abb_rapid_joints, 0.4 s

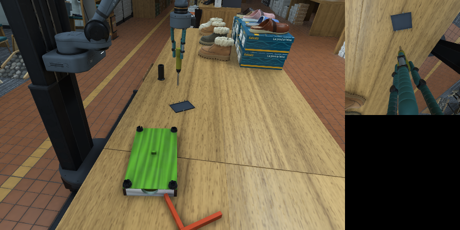R joints 5 -22 27 89 -21 76 18, 584 98 243, -1 0 -100, -38 -92 0, 34. Torso joints 750. Base. Camera 695 -981 610, -11 82 -57, 99 14 2
MoveAbsJ [5.2,-22.1,26.8,89.0,-21.5,76.2,17.7], vmax, fine, tool0;
g_MoveTo 34.3;
Set_torso [750.2];
Set_base [0.0,0.0,0.0];

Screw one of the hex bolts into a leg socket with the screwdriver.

MoveAbsJ [9.4,-17.3,35.8,80.4,-21.4,75.3,9.2], vmax, fine, tool0;
g_MoveTo 24.7;
